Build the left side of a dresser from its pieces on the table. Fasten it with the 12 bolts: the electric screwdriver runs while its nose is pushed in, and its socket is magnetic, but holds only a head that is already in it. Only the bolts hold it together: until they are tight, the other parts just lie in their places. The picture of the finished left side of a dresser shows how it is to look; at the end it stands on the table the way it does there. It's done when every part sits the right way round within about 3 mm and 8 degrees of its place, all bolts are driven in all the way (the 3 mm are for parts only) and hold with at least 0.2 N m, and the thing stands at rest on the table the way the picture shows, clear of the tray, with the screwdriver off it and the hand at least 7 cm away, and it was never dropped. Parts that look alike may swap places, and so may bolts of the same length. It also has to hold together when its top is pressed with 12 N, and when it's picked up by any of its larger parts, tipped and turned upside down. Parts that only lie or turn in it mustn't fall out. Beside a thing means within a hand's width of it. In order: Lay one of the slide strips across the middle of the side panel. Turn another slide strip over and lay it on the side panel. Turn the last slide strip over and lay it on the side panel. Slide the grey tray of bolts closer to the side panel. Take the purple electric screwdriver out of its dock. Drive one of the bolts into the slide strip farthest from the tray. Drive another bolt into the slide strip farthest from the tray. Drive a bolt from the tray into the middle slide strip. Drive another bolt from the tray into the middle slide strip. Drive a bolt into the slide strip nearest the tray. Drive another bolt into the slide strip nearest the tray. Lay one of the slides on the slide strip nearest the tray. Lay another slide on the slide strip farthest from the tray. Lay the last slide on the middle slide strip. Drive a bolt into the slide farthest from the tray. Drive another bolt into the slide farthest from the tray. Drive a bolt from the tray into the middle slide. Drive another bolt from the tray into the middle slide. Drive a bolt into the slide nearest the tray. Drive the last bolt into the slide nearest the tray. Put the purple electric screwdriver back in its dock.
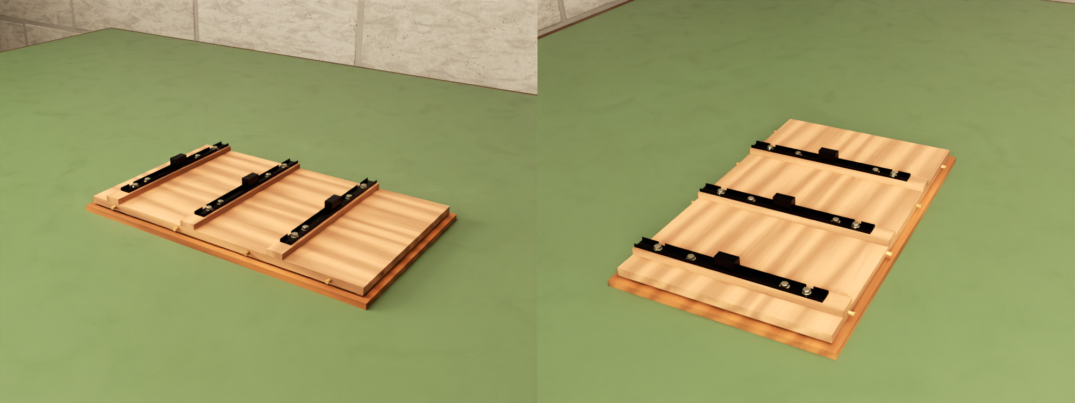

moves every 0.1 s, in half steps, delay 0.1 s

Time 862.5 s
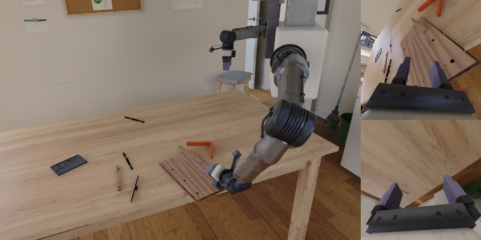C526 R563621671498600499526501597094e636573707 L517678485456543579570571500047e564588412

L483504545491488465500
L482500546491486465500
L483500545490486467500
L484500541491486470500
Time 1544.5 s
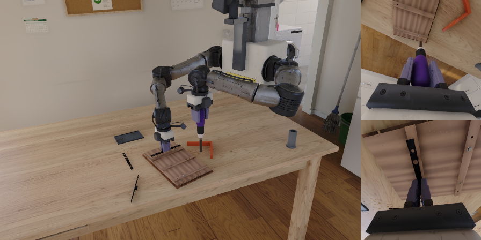C526 R469685541501600502555501417007e466617620 L511632508498600496579504562034e588601485

R498510499499500502500
R500510500
R500508500
R500508497
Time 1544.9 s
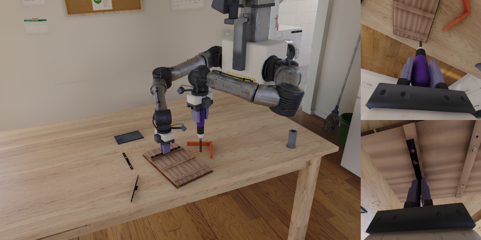C526 R469687541500600502555501417007e466618620 L511632508498600496579504562034e588601485

R501508496
R500506497
R498506499
R498506499
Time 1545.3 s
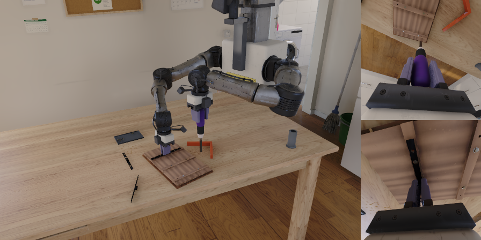C526 R469689541501600502555501417007e467619620 L511632508498600496579504562034e588601485

R498504499
R498504499
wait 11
R496504499
hold
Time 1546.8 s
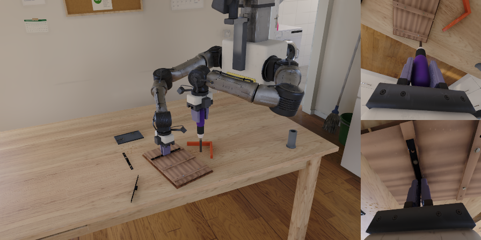C526 R469689541501600502555501417007e467619620 L511632508498600496579504562034e588601485

R497504498
hold
R498502499
R500502500
hold
R502502501
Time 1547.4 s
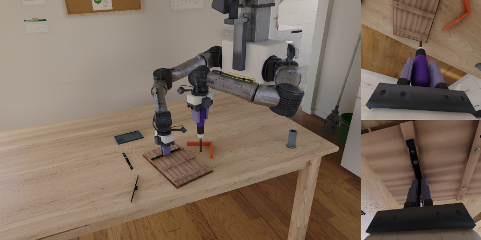C526 R469689541500600502555501417007e467620620 L511632508498600496579504562034e588601485

R499504502
hold
hold
R496502502
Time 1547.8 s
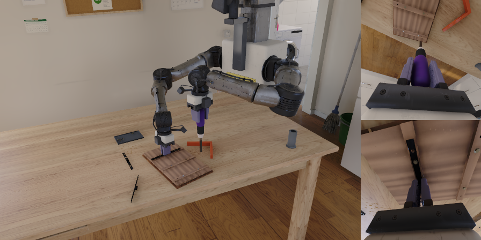C526 R469689541500600501555501417007e467619620 L511632508498600496579504562034e588601485

R496502499
hold
R497502500
R497502500502500501525
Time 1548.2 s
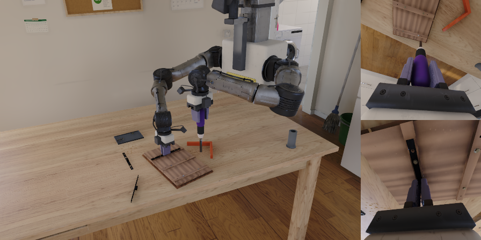C526 R469689541500600501555501417007e467620620 L511632508498600496579504562034e588601485

hold
hold
hold
hold
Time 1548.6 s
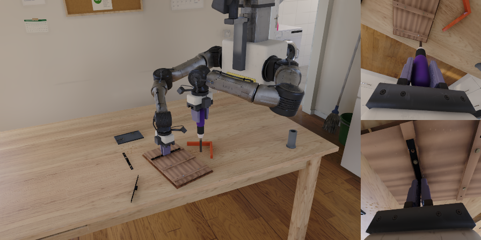C526 R469689541500600502555502417013e467620620 L511632508498600496579504562034e588601485

hold
hold
hold
hold
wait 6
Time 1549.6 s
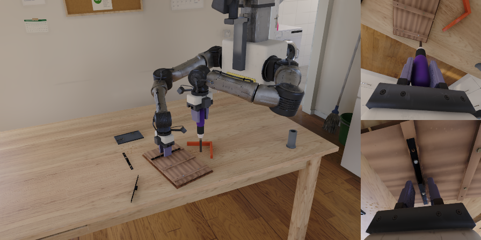C526 R469689541500600502555502417032e467620620 L511632508498600496579504562034e588601485

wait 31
R500498500
R502498501500500500468
hold
hold
hold
hold
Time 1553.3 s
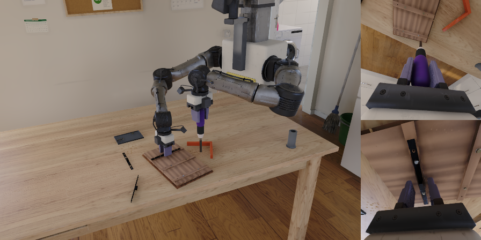C526 R469689541500600502555502417024e467619620 L511632508498600496579504562034e588601485

hold
hold
hold
R498500499
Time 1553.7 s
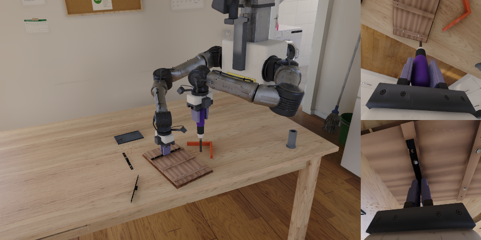C526 R469689541500600502555502417007e467619620 L511632508498600496579504562034e588601485

R500502497
hold
R500504500
R502504501
hold
R499504502
hold
R498502503
R497502500
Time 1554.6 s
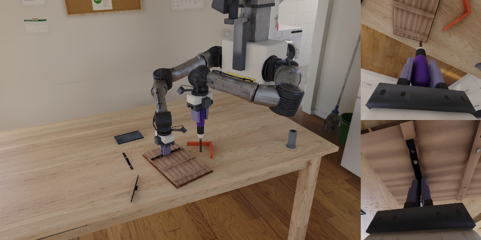C526 R469689541500600502555502417007e467620620 L511632508498600496579504562034e588601485

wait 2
R498504499
hold
R498504499
hold
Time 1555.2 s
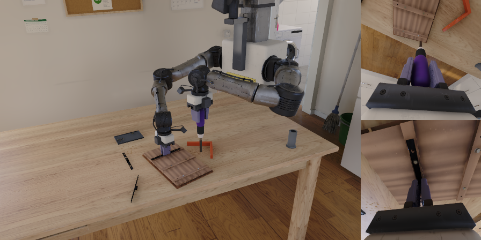C526 R469689541500600502555502417007e467620619 L511632508498600496579504562034e588601485

R497504500500500500525
hold
hold
hold
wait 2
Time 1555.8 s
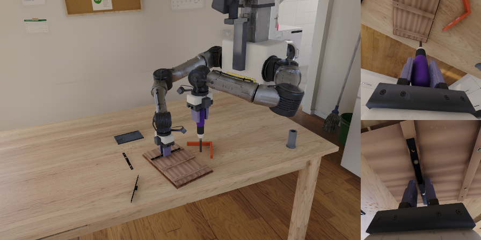C526 R468689541500600502555502417030e467620619 L511632508498600496579504562034e588601485

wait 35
R500498500
R502496501500500500468
hold
hold
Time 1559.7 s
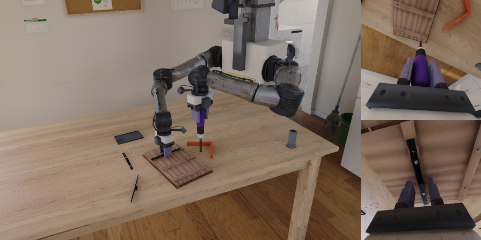C526 R469689541500600502555502417032e467620620 L511632508498600496579504562034e588601485

hold
hold
hold
hold
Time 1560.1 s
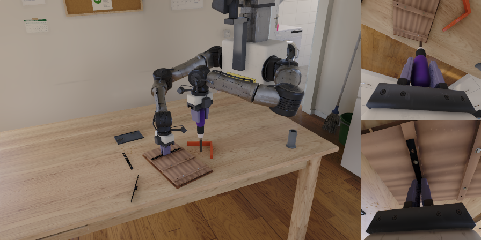C526 R469689541500600502555502417007e467620620 L511632508498600496579504562034e588601485

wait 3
R500502500
R500502503
hold
R499502502
R497502500
R496502499
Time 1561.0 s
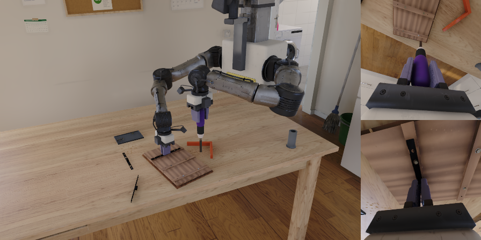C526 R469689541500600502555501417007e467620620 L511632508498600496579504562034e588601485

R497502498
hold
R498502499
R500502500
hold
